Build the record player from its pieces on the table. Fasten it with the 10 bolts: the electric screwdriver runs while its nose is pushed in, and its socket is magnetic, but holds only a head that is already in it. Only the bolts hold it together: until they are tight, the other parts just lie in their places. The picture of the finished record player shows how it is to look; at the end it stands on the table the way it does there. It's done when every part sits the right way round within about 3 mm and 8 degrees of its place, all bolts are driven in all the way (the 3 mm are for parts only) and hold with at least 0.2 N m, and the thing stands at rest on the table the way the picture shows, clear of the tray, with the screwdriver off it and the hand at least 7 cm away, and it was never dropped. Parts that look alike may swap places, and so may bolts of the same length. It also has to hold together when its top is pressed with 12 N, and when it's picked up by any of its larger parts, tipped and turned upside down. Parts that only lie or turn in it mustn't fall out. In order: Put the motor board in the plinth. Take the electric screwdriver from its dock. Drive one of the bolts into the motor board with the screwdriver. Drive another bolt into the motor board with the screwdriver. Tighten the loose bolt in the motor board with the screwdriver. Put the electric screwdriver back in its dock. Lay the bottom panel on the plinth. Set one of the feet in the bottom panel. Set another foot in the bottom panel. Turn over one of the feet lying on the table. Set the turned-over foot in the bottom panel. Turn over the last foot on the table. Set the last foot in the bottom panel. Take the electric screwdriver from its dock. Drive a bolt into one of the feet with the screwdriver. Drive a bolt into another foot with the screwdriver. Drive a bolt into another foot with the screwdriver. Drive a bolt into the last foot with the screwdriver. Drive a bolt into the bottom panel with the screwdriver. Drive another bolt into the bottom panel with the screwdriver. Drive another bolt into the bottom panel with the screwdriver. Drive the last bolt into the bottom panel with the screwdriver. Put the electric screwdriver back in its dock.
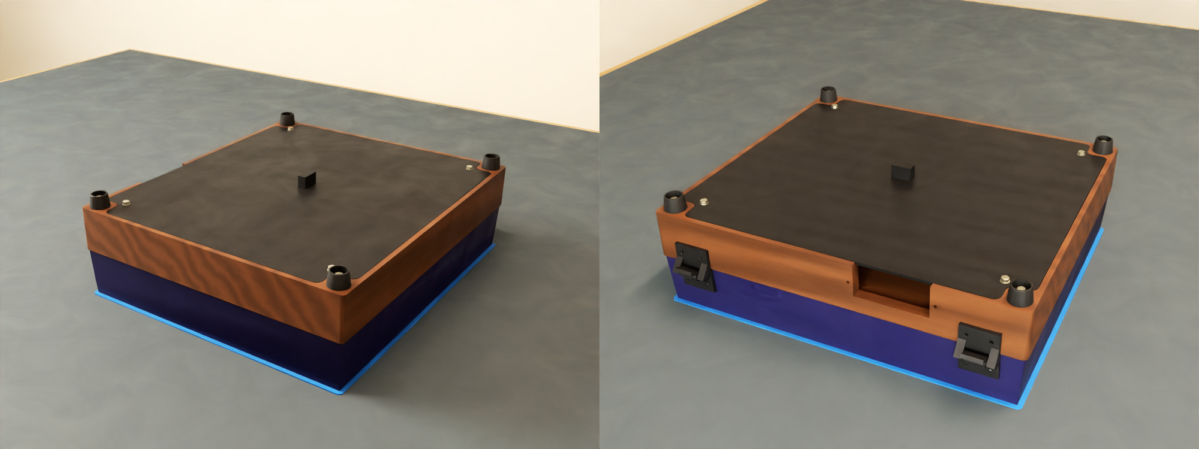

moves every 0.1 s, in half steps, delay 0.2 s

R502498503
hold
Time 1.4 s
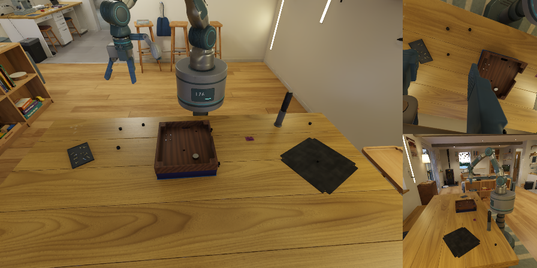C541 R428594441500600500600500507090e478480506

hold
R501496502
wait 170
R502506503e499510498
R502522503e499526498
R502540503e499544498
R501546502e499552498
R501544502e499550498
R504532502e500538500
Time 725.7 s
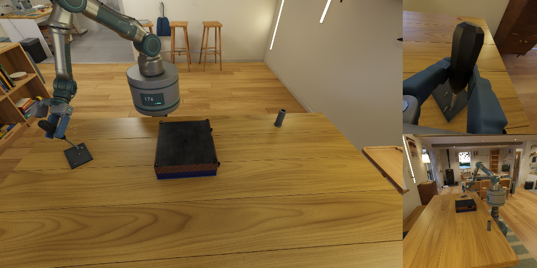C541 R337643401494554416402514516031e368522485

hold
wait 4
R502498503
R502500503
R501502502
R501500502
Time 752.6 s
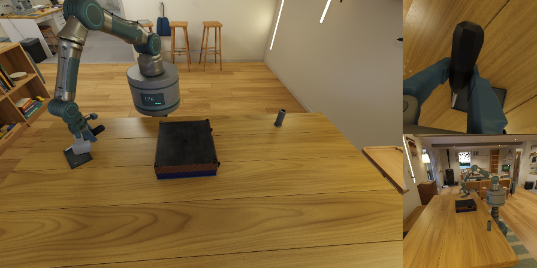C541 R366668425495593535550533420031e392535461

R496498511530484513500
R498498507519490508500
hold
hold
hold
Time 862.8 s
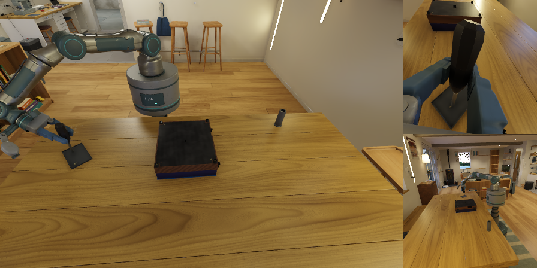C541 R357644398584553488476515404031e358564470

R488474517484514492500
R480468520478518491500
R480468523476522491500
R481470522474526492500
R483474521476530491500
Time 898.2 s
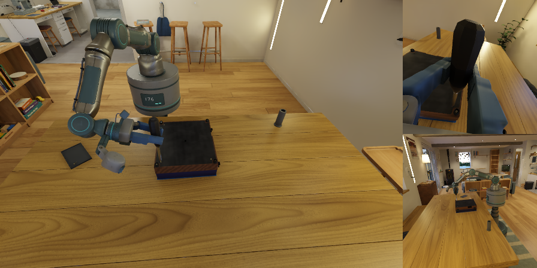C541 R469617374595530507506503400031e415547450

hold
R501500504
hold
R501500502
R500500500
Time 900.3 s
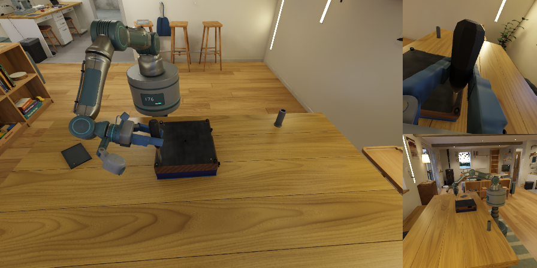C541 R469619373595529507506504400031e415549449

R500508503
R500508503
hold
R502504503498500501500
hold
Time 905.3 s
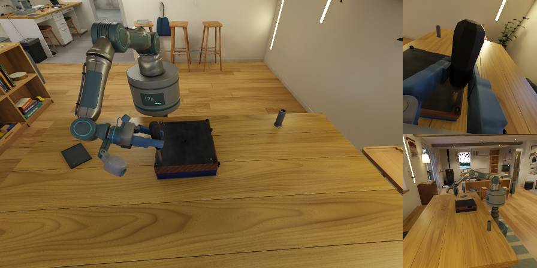C541 R469621374595530507506503400031e415550449

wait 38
R501500504
R501492504
R501482504
R500478503
R494468502499502498500
R481462505499508498500
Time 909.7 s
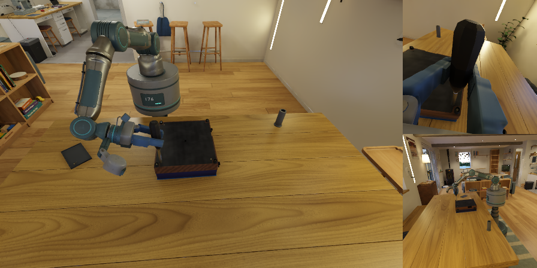C541 R469621374595530506506503400031e415549449

R462458506498516497500
R440460511496524495500
R423466511495530494500
R416476512495534494500
R413482511496536495500
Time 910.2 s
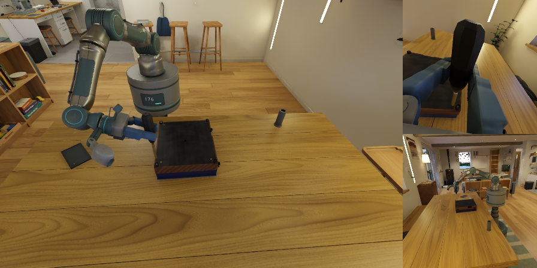C541 R460611375596527493492500400031e409535456

R416488512498538497500
R416490512499538498500
R417492510499538498500
R419496509500536500500
R422500510502538499500
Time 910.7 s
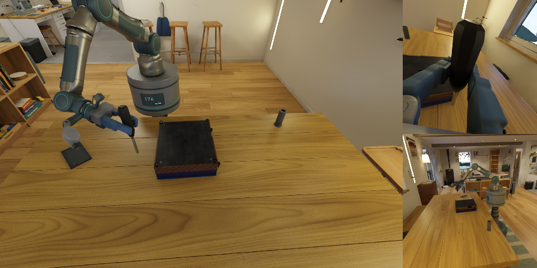C541 R437608377589523460460498409031e399523466

R425502507503538500500
R425504507506538501500
R425506504506538501500
R421510502506538501500
R421514502507538502500
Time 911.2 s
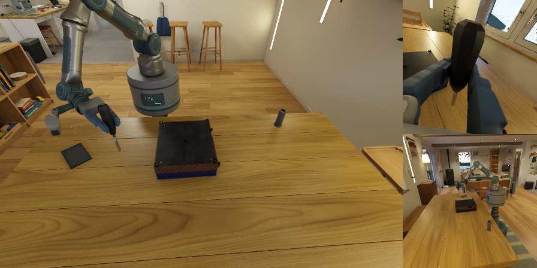C541 R417609378571523433431500427031e393517474

R418518502510538503500
R421520502511538501500
R420520501511538501500
R420522501514536502500
R418528498514536502500
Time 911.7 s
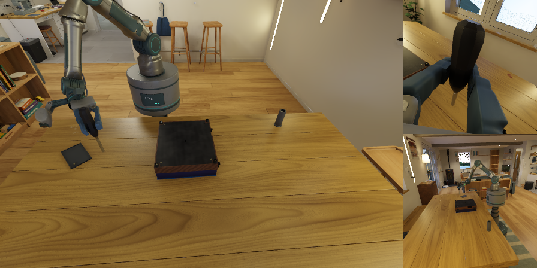C541 R398614379547529417413503451031e390515477

R416532496516536501500
R416536496516536501500
R415538497518536501500
R414542500520536500500
R414544500519534498500
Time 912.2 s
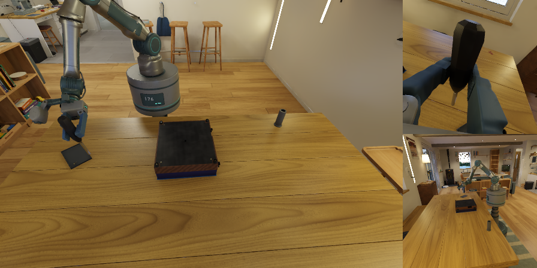C541 R374624378516541411401507485031e387515478

R419544499517530499500
R430538498516526498500
R450526498512520499500
R469514499507514500500
R487504500
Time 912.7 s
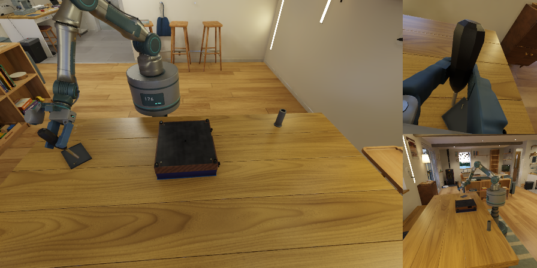C541 R353636377494555417401509513031e383520476

hold
R503494500500500500500
hold
hold
R502496503
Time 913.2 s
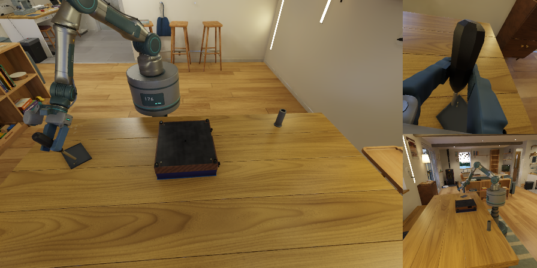C541 R350637377491557418402508517031e383521475

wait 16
R501496502
R499500498499494498500
R498506497499488498500
R495512494500482500500
R495514494500482500500
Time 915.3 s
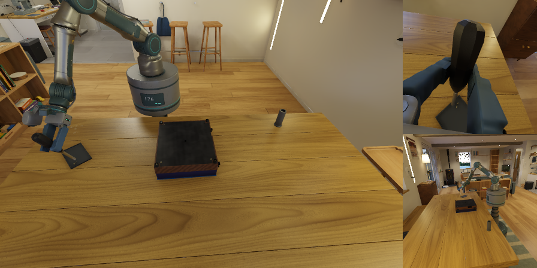C541 R350638376494557418401509513031e381523475

R498516497502484499500
R500514500499490498500
R500506503
R502502503500500500500
R501496502
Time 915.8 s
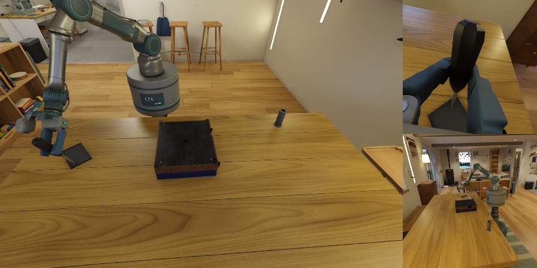C541 R349643375504557418400509502031e377528474

hold
hold
R502496503
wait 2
R501498502
hold
R501500502
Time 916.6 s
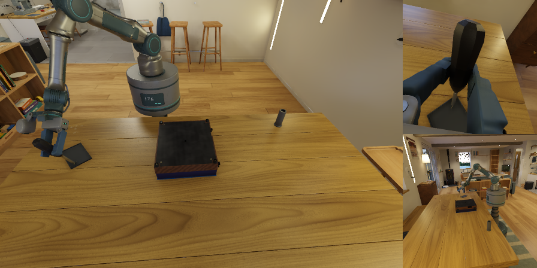C541 R349643374504557418400509502031e377528473

hold
R502500503
hold
R502500503
hold
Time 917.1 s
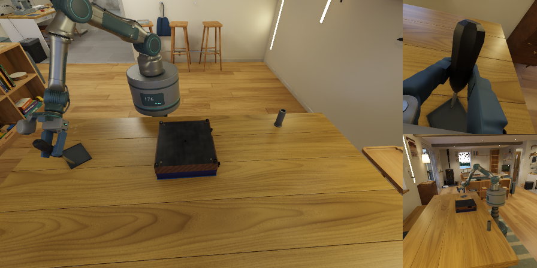C541 R348644374504557418400509502031e376529473

R502500503
R502494503
hold
hold
hold
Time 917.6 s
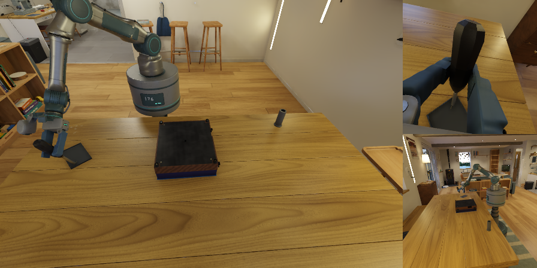C541 R349645374504557418400509502031e376529473

hold
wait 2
R502498503
hold
R502500503500496500500
R504500502500490500500
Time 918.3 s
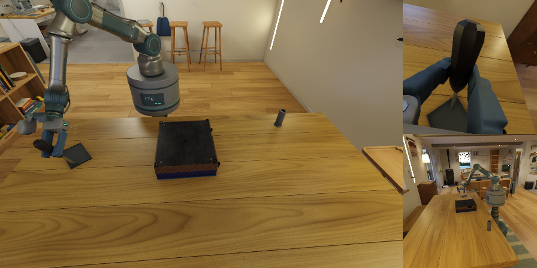C541 R349645374504557418400509502031e376529473

R506498505498484501500
R509498506498476501500
R510498507498472501500
R509496508498468501500
R511496511498468501500
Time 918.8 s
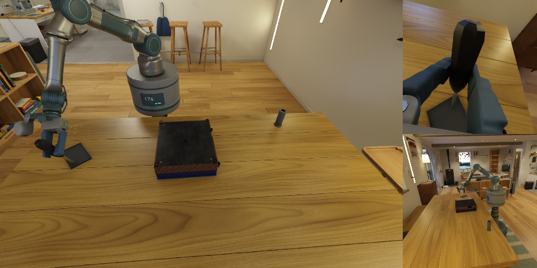C541 R350645375512558419401509491031e374531473

R511496511497468500500
R513496513497468500500
R511496514498468501500
R511496514498468501500
R509496516497468500500
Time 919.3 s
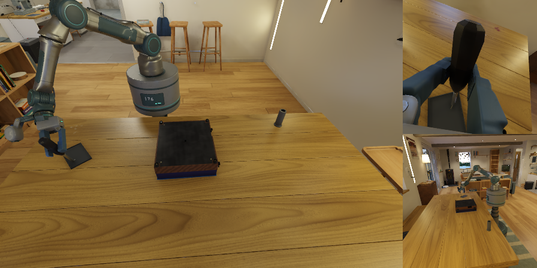C541 R352645377535557426407509464031e369535474

R511496517499468498500
R511496517500468500500
R511496517498470501500
R510496520498470501500
R510496523499468498500
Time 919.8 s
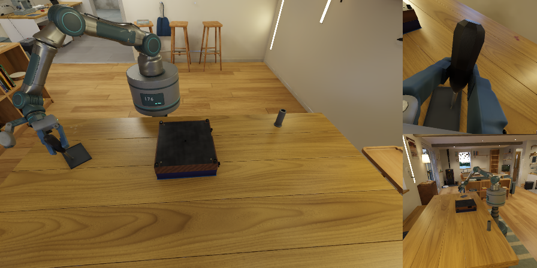C541 R355645381554557438421509439031e364542474

R509496521499468498500
R509498521499468498500
R510496523500470500500
R509496526500470500500
R508496527499468498500
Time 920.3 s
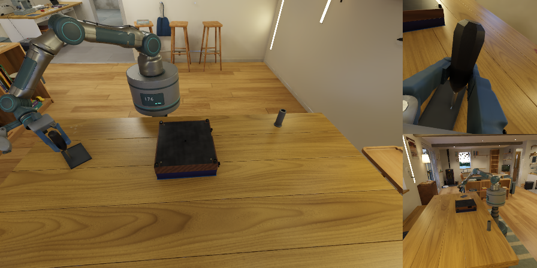C541 R357645386571557458444509418031e361552472

R507498525499470498500
R505498524500472500500
R505498519500478500500
R504496515499486498500
R502496509499492498500
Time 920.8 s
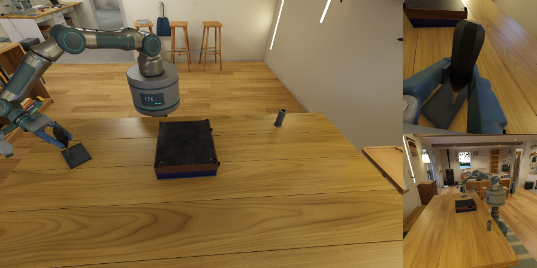C541 R358645392579557478467509406031e360560469

hold
R502498503500500500500
hold
hold
hold
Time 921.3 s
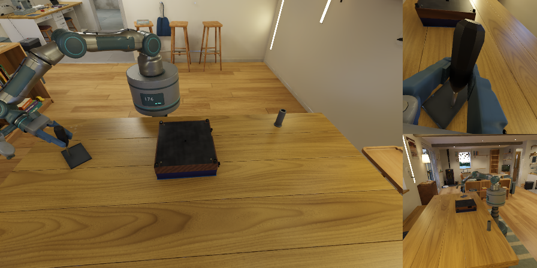C541 R358645393580557481472509405031e360561469

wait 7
R502496503
R502494503
R502490503
R500486503
R498482504497502500500
R496480508493506498500
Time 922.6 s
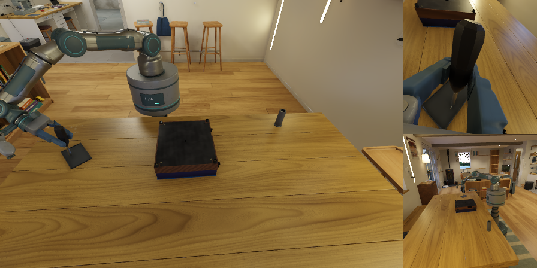C541 R358644393580557481471509405031e360561469

R493476510486512495500
R488472514482516493500
R487468515478522494500
R485468517477526493500
R485468517477530493500
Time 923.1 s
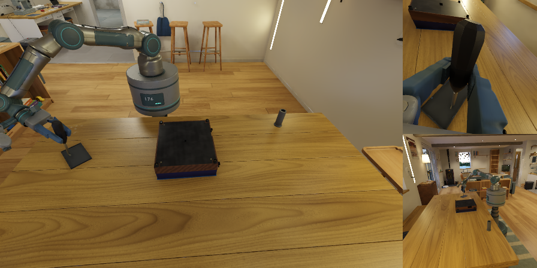C541 R355639395579550465460498408031e358551475

R485472514479532496500
R490476510483534498500
R493480508484534499500
R495484504488536501500
R494486499492538503500
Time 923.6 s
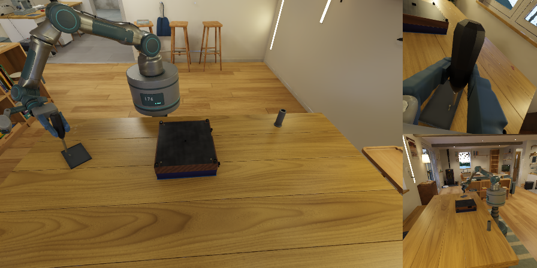C541 R352633398566538435435484425031e357538483

R497490492497538502500
R499492488501538504500
R498496484505538506500
R497498482509538506500
R497502480511534504500
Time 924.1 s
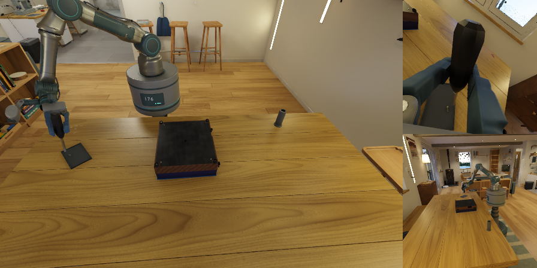C541 R350632395538538416415479452031e363527486

R497506480512530506500
R498506484511524504500
R500502490510518503500
hold
R503496500
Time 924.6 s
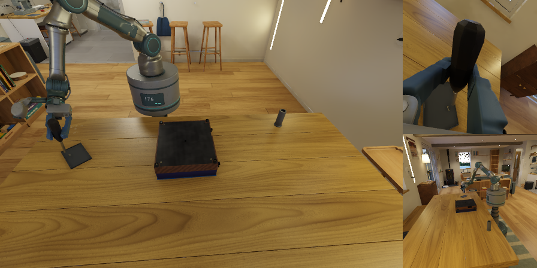C541 R349634390515547413406480473031e371521483

hold
hold
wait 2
R501496502500502500500
hold
hold
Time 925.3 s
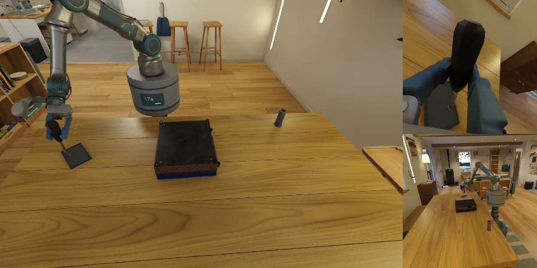C541 R349634390514548413406479473031e372521483

hold
hold
hold
hold
R502494503
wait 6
R501500504500502500500
R502506506500506500500
R503516508500510500500
R505522506500514500500
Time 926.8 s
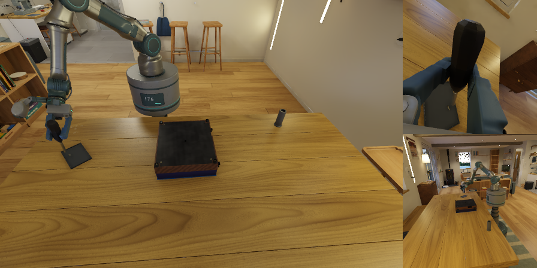C541 R349634390513548413406479475031e372521483

R504522505500514500500
R504520505500510500500
R501512504
R501506504500502500500
R500498503
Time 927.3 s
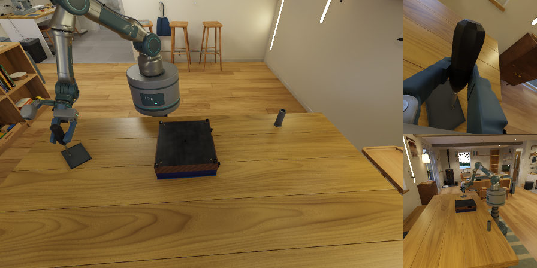C541 R349641391504548412403479485031e373524480

hold
hold
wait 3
R502498503
R502500503
R502500503
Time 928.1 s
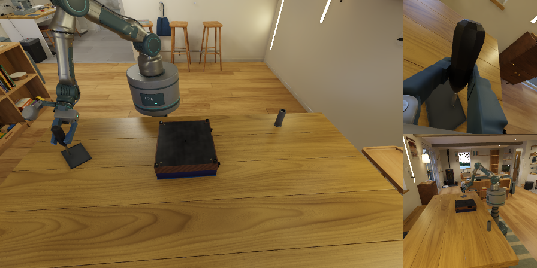C541 R349642391503548412403479485031e372524480

R501500502
hold
R501498502
R502498503
R502500503
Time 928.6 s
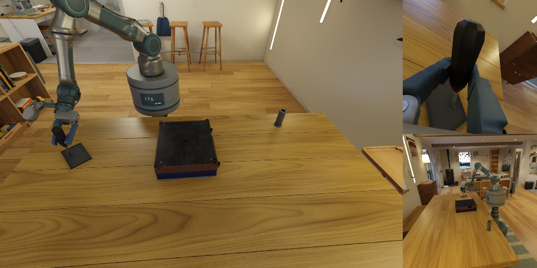C541 R349643391503548412403479485031e372525479

hold
R501496502
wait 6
R502496503
hold
R502496506499496498500
R503498508499490498500
R504498512499482498500
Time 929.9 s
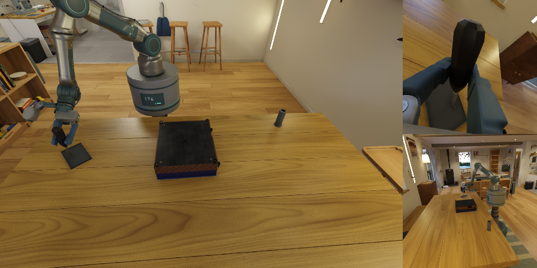C541 R349643391503548412403479485031e372525479

R505498514500476500500
R506498518500470500500
R506496521499468498500
R506498521499468498500
R504498522500468500500
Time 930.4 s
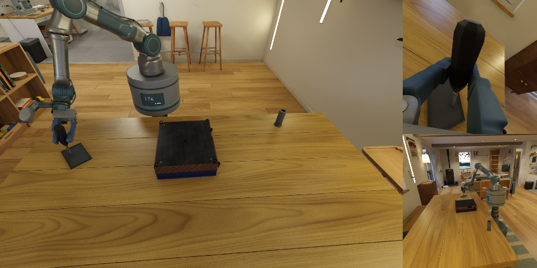C541 R350643394521548415408479466031e366528482

R504498522500468500500
R504496525499466498500
R503496523500468497500
R498496524501468494500
R493494520501470492500
